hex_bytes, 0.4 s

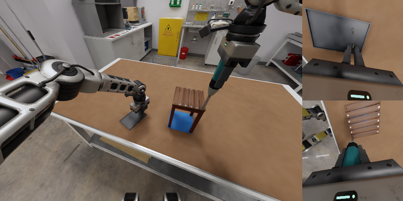R 222 185 287, 1 100 -1, 27 0 96, 34. L -63 509 400, 0 100 0, 67 0 75, 11. Base. Head 0 44. Camera 529, 0 70 72, 100 0 0

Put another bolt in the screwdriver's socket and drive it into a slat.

800800800800800800FD580980882E7FF8007E9E77800800800800800
